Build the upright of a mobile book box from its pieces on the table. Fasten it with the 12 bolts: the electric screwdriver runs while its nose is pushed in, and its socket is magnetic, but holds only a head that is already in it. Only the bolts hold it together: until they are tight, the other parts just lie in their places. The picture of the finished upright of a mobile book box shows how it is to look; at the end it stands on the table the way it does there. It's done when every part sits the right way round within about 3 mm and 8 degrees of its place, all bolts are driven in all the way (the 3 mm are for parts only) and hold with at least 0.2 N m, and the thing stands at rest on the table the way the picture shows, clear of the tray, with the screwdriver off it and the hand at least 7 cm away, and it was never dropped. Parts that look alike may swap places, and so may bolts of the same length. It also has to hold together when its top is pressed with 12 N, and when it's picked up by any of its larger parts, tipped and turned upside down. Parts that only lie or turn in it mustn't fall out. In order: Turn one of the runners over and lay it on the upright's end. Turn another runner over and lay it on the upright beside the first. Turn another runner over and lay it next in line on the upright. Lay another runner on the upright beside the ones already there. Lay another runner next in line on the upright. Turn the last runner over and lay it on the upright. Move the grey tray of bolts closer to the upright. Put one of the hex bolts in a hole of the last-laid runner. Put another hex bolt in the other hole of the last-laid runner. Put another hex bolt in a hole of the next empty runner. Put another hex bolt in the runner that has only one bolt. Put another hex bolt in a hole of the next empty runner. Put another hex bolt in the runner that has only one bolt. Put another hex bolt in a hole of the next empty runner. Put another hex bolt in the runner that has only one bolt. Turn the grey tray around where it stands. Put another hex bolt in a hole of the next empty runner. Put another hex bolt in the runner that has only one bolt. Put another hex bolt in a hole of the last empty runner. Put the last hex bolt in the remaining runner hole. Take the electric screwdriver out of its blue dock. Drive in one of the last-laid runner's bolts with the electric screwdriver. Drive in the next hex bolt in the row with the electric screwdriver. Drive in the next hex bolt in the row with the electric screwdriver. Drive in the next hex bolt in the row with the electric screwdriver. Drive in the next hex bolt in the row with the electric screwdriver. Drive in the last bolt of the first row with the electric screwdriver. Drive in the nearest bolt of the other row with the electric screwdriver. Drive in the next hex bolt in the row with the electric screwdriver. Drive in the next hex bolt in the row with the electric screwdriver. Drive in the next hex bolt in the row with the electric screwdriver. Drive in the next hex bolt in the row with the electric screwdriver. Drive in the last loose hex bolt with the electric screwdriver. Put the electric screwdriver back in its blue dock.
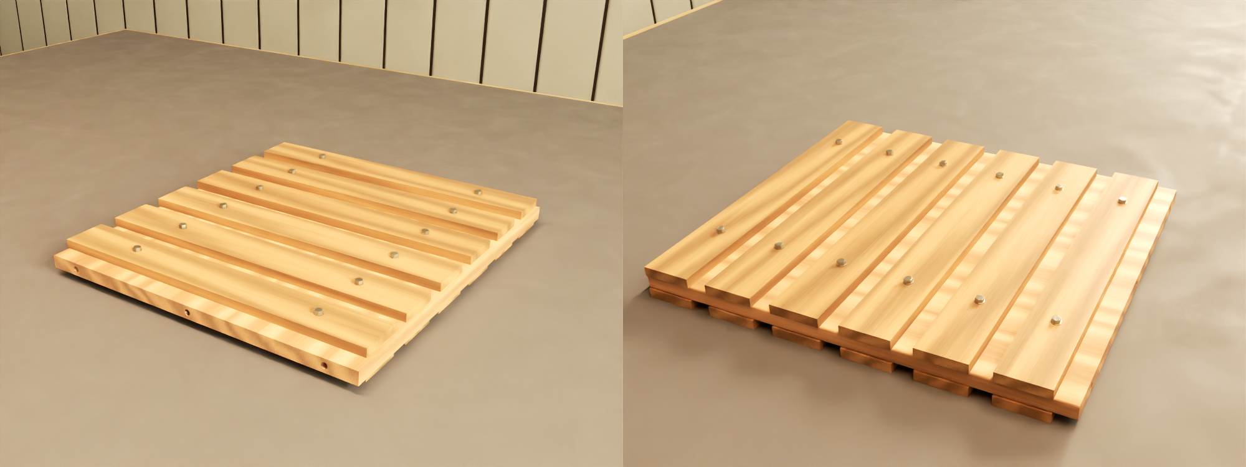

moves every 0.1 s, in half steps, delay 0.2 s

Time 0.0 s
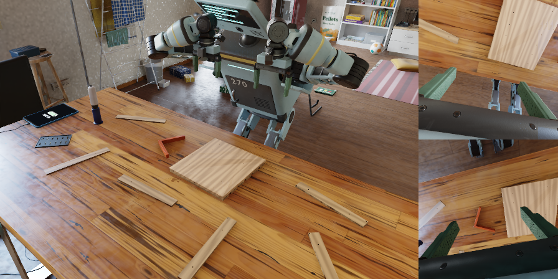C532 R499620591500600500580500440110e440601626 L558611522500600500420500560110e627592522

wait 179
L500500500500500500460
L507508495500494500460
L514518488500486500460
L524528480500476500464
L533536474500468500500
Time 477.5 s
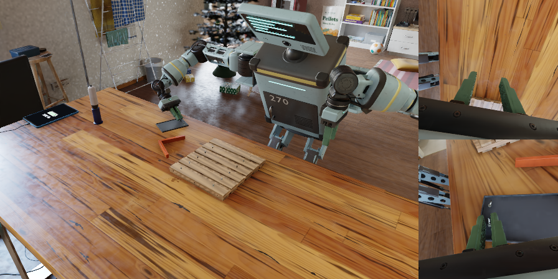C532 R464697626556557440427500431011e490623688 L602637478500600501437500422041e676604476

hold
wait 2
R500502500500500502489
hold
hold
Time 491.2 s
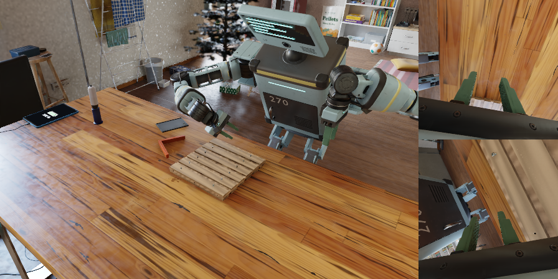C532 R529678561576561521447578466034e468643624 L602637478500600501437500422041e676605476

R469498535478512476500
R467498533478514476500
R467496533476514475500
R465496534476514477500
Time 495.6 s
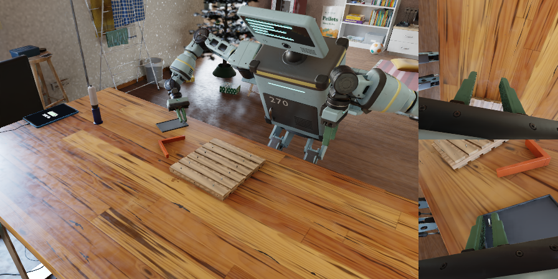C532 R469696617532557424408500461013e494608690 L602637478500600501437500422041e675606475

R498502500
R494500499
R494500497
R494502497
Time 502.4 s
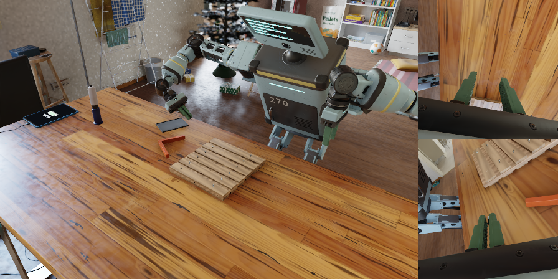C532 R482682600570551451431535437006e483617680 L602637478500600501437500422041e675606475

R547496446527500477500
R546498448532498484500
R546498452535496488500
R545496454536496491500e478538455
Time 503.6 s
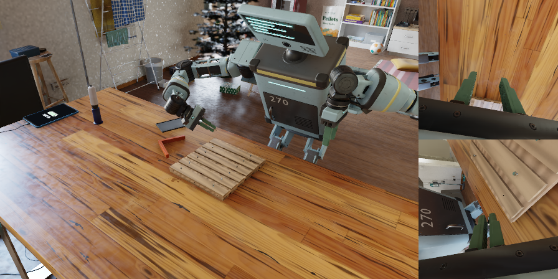C532 R511680571584553493446583484006e470641650 L602637478500600501437500422041e676605476

R521500484534502516500
R519500485533502518500
R517500487531504518500
R512500488531504518500
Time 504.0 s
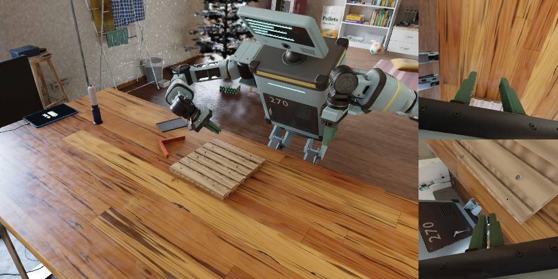C532 R516681567577563507437577505006e468642639 L602637478500600501437500422041e675606475

R510500490531504520500
R505500493528506524500
R501500494523508527500
R499500496521510526500
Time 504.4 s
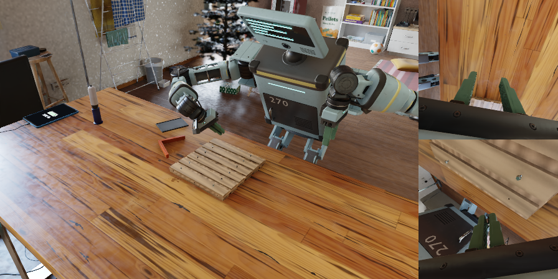C532 R518681564568571520426563524006e467641628 L602637478500600501437500422041e675606475

R499500496521512528500
R494500497521512530500
R493500497519512530500e499478471
R490500498517514530500
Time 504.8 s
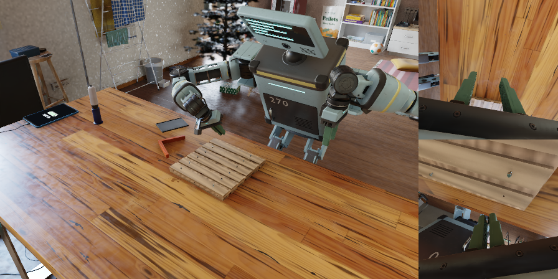C532 R518681564551581529417538541006e467639621 L602637478500600501437500422041e675606475

R490502498517514530500
R490504500515514529500
R490504500513512531500
R492506499511512529500
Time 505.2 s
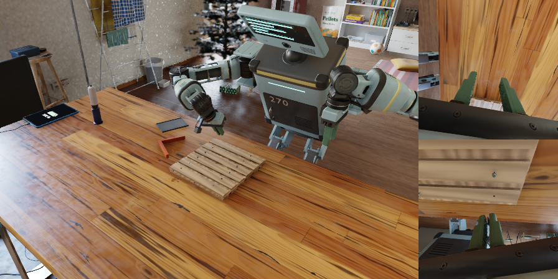C532 R516681563538586534416516552006e467635616 L602637478500600501437500422041e676605476

R494512499510510522500
R494526499506506513500
R496532499501502504500
R498528500
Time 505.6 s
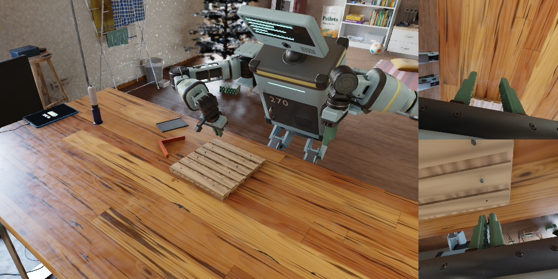C532 R514683563524589539419497559006e468634611 L602637478500600501437500422041e676605476

R500516498
hold
R500502500
hold
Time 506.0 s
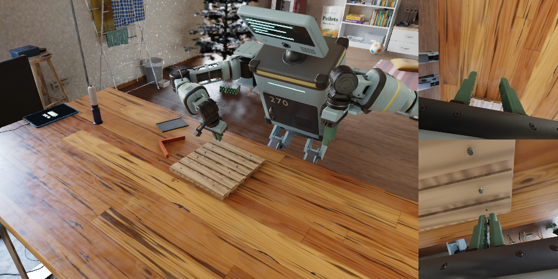C532 R514688563524589539420496559006e468636611 L602637478500600501437500422041e676605476

hold
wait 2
R500502500
R500508500
R500510500
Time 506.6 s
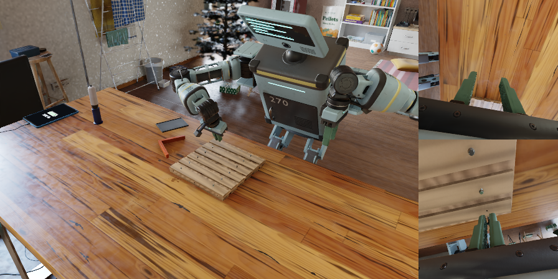C532 R514688563524589539420496559006e468636612 L602637478500600501437500422041e676605476

R500510498
R500510498
R500510500
hold
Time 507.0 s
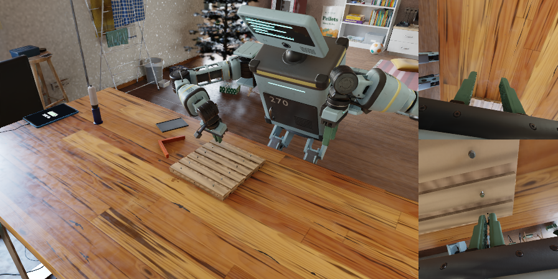C532 R514691563524589539420496559006e468637611 L602637478500600501437500422041e676605476

R500504500
R500504500
R500504500
hold
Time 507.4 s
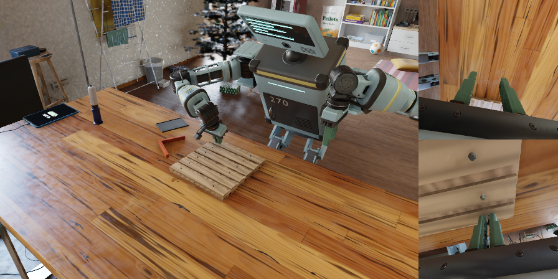C532 R514692563524589539420496559006e468638611 L602637478500600501437500422041e676605476

R500504500
R500506500
R500506500
hold
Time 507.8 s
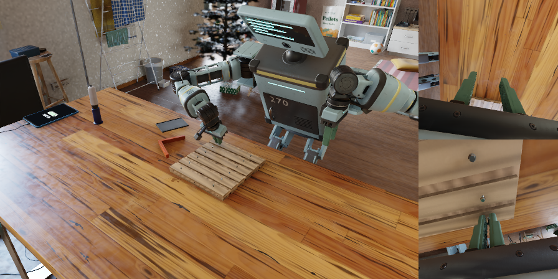C532 R514693563524589539420496559006e468638611 L602637478500600501437500422041e676605476

hold
hold
hold
hold
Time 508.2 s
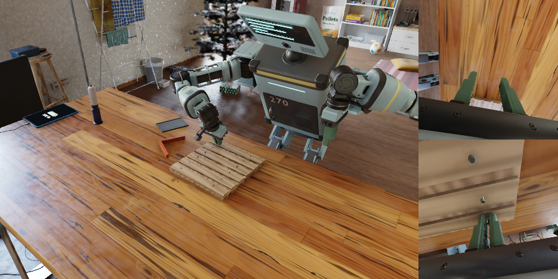C532 R514693563524589539420496559006e469639611 L602637478500600501437500422041e676605476

R500502500500500500514
R500502500500500500508
hold
hold
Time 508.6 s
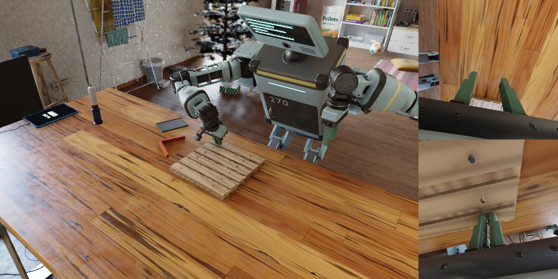C532 R514693563524589539420496559014e469638611 L602637478500600501437500422041e676605476

hold
hold
hold
hold
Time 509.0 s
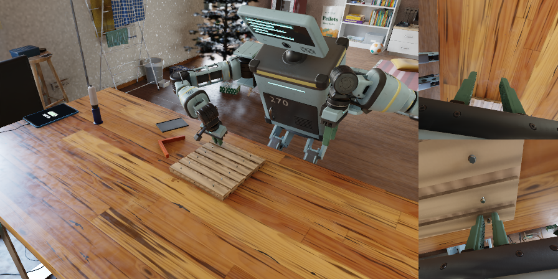C532 R514693563524589539420496559014e468639611 L602637478500600501437500422041e676605476

hold
hold
hold
hold
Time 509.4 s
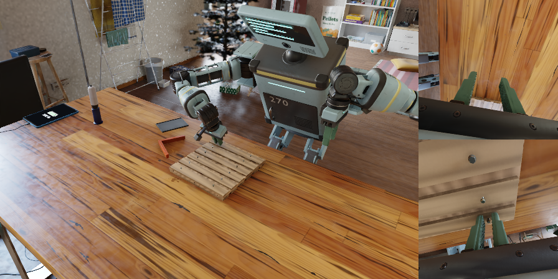C532 R514693563524589539420496559014e469639611 L602637478500600501437500422041e676605476

hold
hold
hold
hold
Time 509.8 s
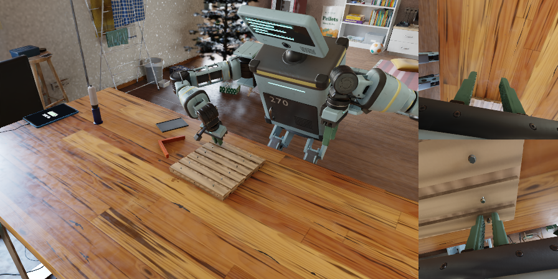C532 R514693563524589539420496559014e469639611 L602637478500600501437500422041e676605476

hold
hold
hold
hold
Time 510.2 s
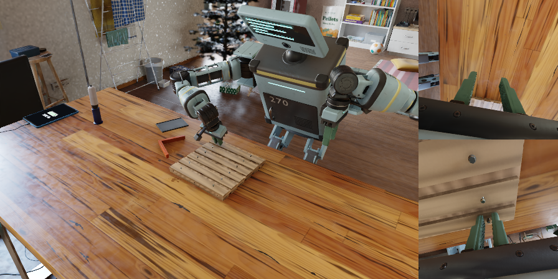C532 R514693563524589539420496559014e469639611 L602637478500600501437500422041e676605476

hold
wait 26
R500494500
R500472502
R492448500
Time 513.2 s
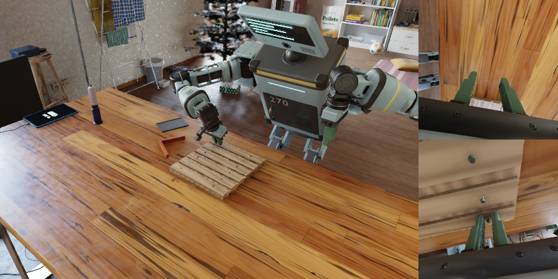C532 R514693563524589539420496559014e468638611 L602637478500600501437500422041e676605476

R478428498e493458505
R464426497500504502540e492446511
R454446495498514510540
R442462495497524516540
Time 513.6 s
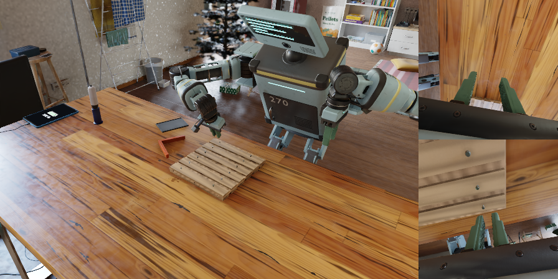C532 R508677562523590537421495561014e467630613 L602637478500600501437500422041e676605476

R424464494497528518540e494458529
R412462492495528517540
R408460491495528517540
R408460493495528515537e498472522
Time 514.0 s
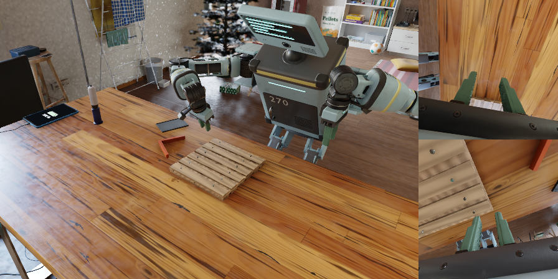C532 R494670561519593531435489575039e466622619 L602637478500600501437500422041e676605476

R408458493495528515500e501460518
R408456491493530515500
R406456490491530515500
R408464493493528515500e501478504
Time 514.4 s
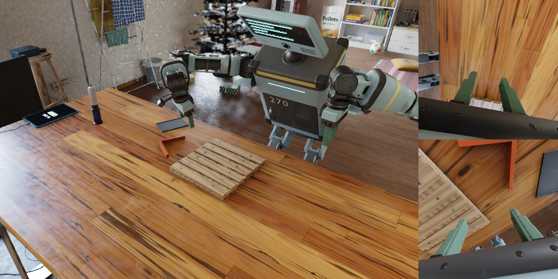C532 R471660559514597522457486589076e466615623 L602637478500600501437500422041e676605476

R408460491493528515500 Le500502500
R408460489492530513500e504480491
R408462491492530513500
R408454491492530513500
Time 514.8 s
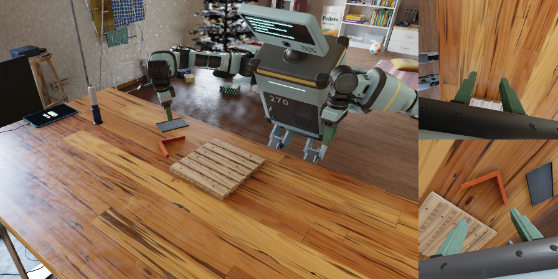C532 R453653557510598515476488596076e466612623 L602637478500600501437501422041e675606475

R408458493492530511500
R408460491490528510500
R410460489490528510500
R421464489492526511500
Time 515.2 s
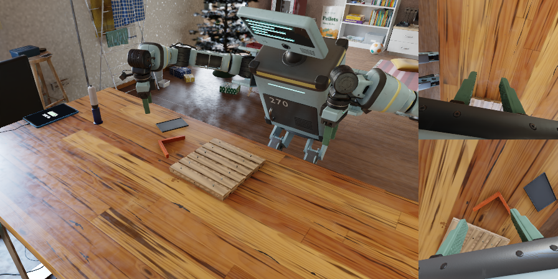C532 R433643555504600506499494600076e468607617 L602637478500600501437500422041e675606475

R437472490492520509500
R459482492495512505500
R480492496
hold
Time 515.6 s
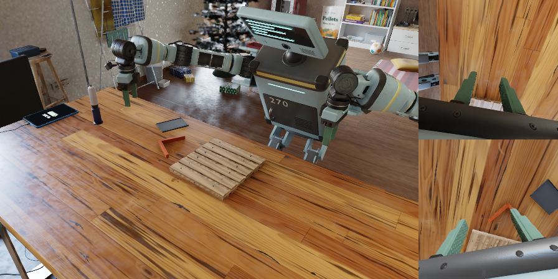C532 R419637554500600500515500599076e471603607 L602637478500600501437500422041e675606475

hold
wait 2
B500498500
B499495500
B498491500
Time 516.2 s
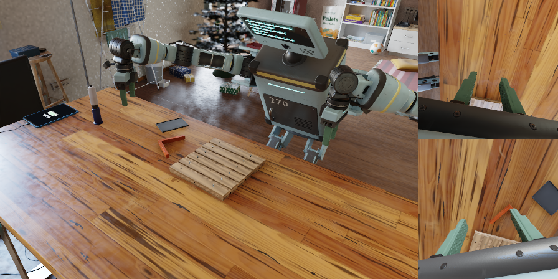C532 R419636554499600500515500599076e471603607 L602637478500600501437500422041e675606476

B498487500
B497484500
B497481500
B496478500
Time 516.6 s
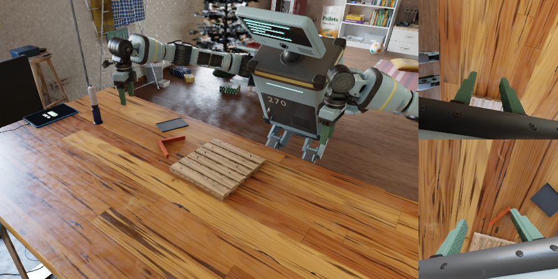C532 R415636558499600500515500599076e467603610 L598637482500600501437500422041e672606479

B495475500
R498500502 B495473500
B495470500
B494468500
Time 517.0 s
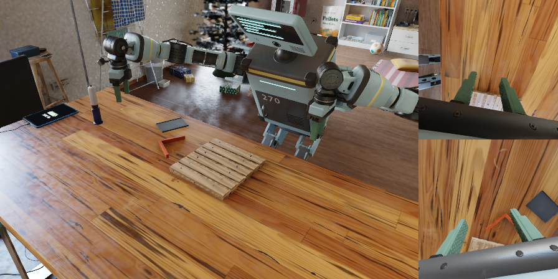C532 R408636566499600500515500599076e460603618 L591637490500600501437500422041e664606487

B494466500
B494465500
B494463500
B493462500
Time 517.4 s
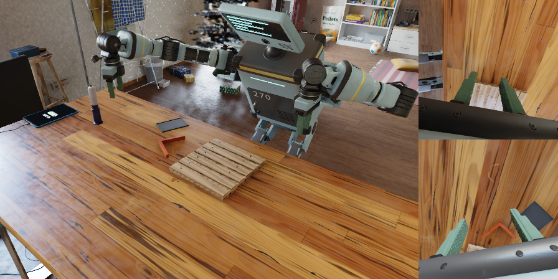C532 R397636576499600500515500599076e450603629 L581637500500600501437500422041e654606498

B493461500
B493461500
B493461500
B493461500
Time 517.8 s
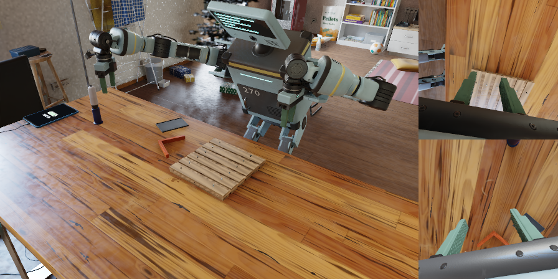C532 R387636587500600500515500599076e438603641 L571637511500600501437500422041e642606511

B493462500
B493463500
B494465500
B494466500
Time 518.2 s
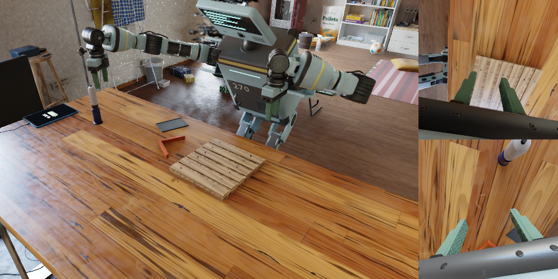C532 R375636600500600500515500599076e426603654 L559637524500600501437500422041e631606523

B494467500
B494470500
B495472500
B496475500
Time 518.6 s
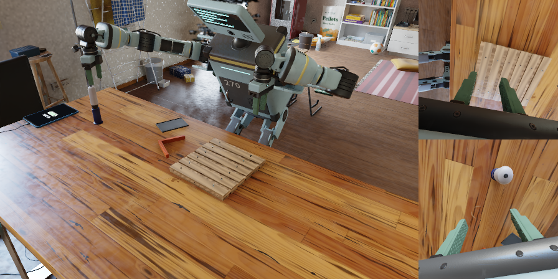C532 R365636611500600500515500599076e417603664 L549637535500600501437500422041e621606534

B496478500
B496480499
B497483500
B498487500
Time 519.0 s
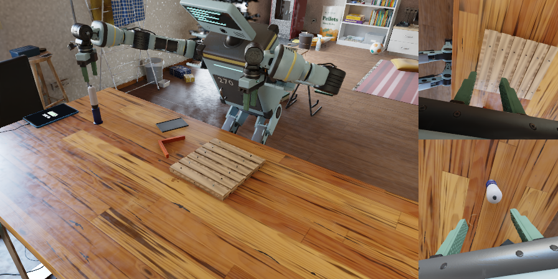C532 R358636619500600500515500599076e410603672 L541637542500600501437501422041e614606541

B499491500
B499494500
hold
hold
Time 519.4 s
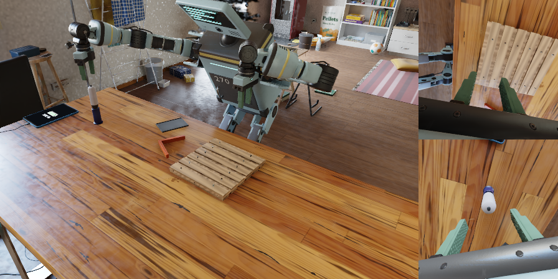C532 R354636623500600500515500599076e406603675 L537637546500600501437500422041e611606544

hold
hold
hold
hold
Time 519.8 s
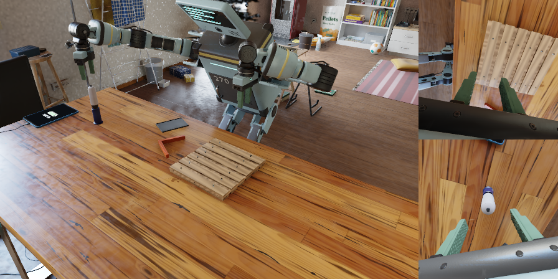C532 R354636623500600500515500599076e406603675 L538637546500600501437500422041e611606544

hold
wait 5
R500504500500500500489
R502522500
R502544498
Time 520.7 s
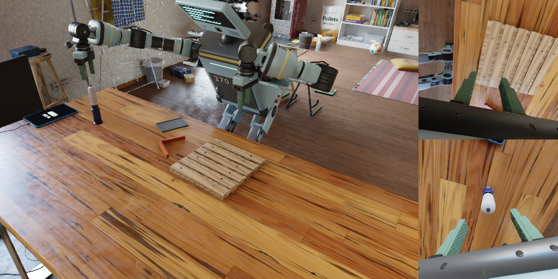C532 R354637623499600500515500599070e406603675 L537637547500600501437500422041e611606544

R502560498
R500568500
R500568500
R500562498
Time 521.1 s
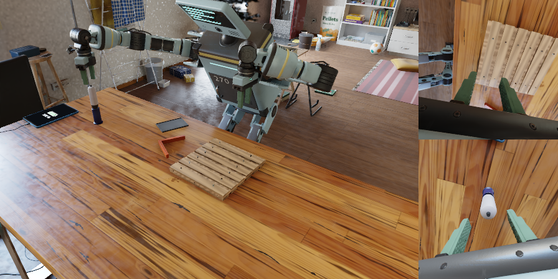C532 R354647623499600501515499599065e404609680 L537637547500600501437500422041e611606544

R500556500
R500552500
R500540500
R500528500
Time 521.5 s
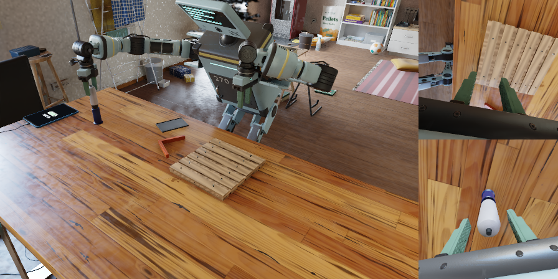C532 R354660623499600501515500599065e402615682 L537637547500600501437500422041e611606544

R500518500
R502512500
hold
hold
